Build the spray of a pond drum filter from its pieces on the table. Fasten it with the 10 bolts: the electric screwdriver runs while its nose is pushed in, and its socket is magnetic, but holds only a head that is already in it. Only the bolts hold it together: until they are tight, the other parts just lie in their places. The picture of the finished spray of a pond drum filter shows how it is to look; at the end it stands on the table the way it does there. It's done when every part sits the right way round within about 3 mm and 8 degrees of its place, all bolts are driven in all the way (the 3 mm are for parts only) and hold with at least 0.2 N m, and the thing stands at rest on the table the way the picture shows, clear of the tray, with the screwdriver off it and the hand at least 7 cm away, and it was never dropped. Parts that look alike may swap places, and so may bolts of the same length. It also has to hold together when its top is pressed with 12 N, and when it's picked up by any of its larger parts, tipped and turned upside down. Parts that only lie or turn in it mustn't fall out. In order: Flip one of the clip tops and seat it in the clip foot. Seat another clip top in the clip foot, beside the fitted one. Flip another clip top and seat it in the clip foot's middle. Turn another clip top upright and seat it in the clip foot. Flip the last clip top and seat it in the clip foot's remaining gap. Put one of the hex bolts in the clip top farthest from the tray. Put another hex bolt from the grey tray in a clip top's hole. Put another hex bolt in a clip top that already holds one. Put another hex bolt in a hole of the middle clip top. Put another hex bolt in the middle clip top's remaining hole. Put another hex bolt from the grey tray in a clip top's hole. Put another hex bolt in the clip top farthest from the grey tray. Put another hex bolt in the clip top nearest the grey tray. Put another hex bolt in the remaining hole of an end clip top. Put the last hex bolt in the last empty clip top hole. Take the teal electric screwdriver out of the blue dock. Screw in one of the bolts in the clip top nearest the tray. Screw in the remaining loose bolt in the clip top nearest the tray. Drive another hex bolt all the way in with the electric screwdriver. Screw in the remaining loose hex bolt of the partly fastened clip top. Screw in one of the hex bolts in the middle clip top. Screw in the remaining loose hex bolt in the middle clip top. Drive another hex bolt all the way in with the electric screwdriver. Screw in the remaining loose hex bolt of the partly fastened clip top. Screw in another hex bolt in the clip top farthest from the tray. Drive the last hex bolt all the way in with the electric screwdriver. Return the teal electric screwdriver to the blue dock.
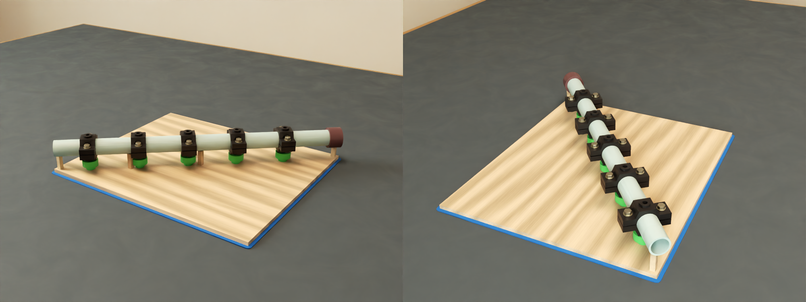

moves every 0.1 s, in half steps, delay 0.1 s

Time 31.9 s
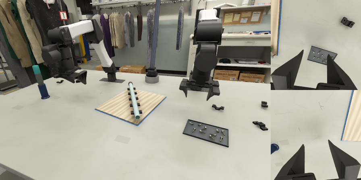C524 R422571435502600503593499463075 L560572382501600503593500463075

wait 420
L500496500
L500492500
L500486500
L499482498500500500500
L512486501503500496500
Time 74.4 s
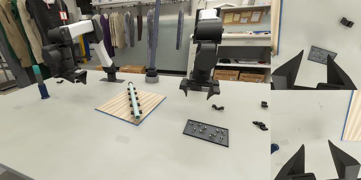C524 R422571435502600503593499463075 L560571382501600504593500463075

L525494506506504493500
L544508515512506488500
L562520519517510485494
L578530530523512483500
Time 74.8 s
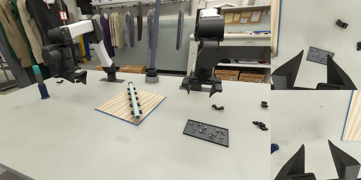C524 R422571435502600503593499463075 L564569383505600507592498461075

L589534538528516480496
L588532542531518481500
L582526543530516484500
L571522539527514487500
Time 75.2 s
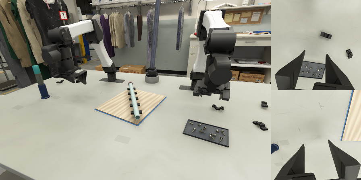C524 R422571435502600503593499463075 L580575390519596522587494452066

L560520534524512491500
L544520528519510493500
L533520522514508496503
L519518513510504498500
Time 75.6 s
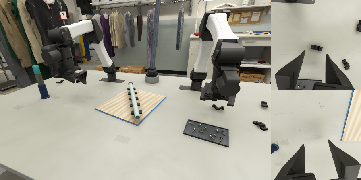C524 R422571435502600503593499463075 L592579396527590535583497444066

L510516507506502499496
L504514503
L501510502
L500508500500500500500
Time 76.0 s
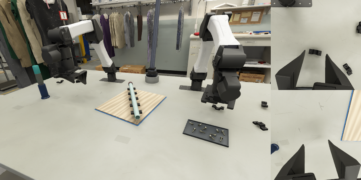C524 R422571435502600503593499463075 L594582398528588538582498442065

hold
hold
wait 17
L503512501
L503522501
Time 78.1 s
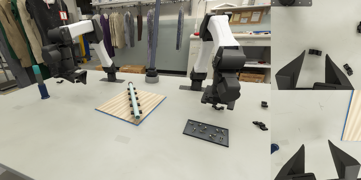C524 R422571435502600503593499463075 L594582398528588538582498442065

L503530501
L503532501
L501530502
L501524502
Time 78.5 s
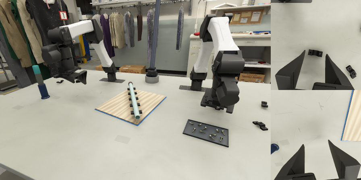C524 R422571435502600503593499463075 L594587398528588538582498442065

L503520501
L501518502
L503516501
L503514501
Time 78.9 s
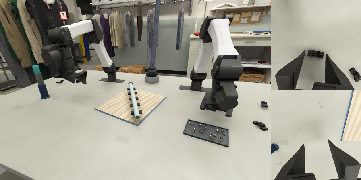C524 R422571435502600503593499463075 L594591398528588537582498442065

L500510500
hold
hold
L501504502502500499481
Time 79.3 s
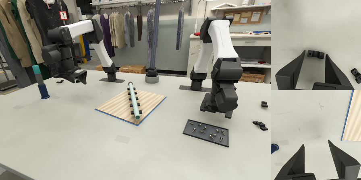C524 R422571435502600503593499463075 L594592398528588537582498442065

hold
hold
L501502502500500500495
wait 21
L500496500
L501486497
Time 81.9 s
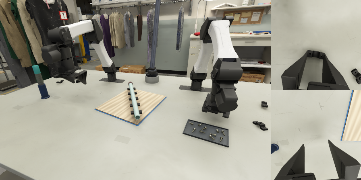C524 R422571435502600503593499463075 L594592398528588538582498442049

L501480497498500501500
L498478496
L504482498490496498500
L503490501483492497500
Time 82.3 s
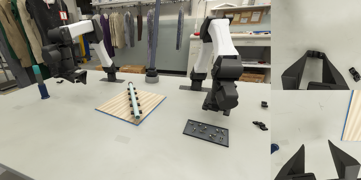C524 R422571435502600503593499463075 L594589398528588537582498443049

L502496504472488498500
L503500505463484497500
L503502507453478498500
L503502505447474500500
